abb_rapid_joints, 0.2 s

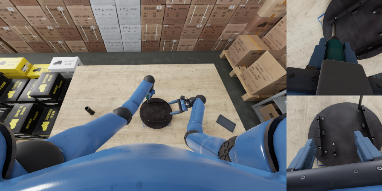R joints 28 11 70 46 -105 65, 445 -234 171, 0 78 -62, 100 0 0, 80. L joints -29 34 51 0 -85 -12, 554 -51 178, 0 0 -100, -66 -75 0, 36. Torso joints 844. Base. Camera 98 -2 993, 50 -1 -87, -2 -100 0
T_ROB_R: MoveAbsJ [27.8,10.8,70.0,45.8,-105.0,64.8], vmax, fine, tool0;
T_ROB_R: g_MoveTo 80.0;
T_ROB_L: MoveAbsJ [-29.4,33.6,51.3,-0.1,-85.3,-12.2], vmax, fine, tool0;
T_ROB_L: g_MoveTo 35.8;
Set_torso [843.6];
Set_base [0.0,0.0,0.0];

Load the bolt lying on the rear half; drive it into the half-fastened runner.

T_ROB_R: MoveAbsJ [27.8,10.7,70.1,45.8,-105.0,64.8], vmax, fine, tool0;
T_ROB_L: MoveAbsJ [-29.4,33.7,51.0,-0.1,-85.0,-12.2], vmax, fine, tool0;
T_ROB_L: g_MoveTo 26.6;
Set_base [0.0,0.1,0.0];
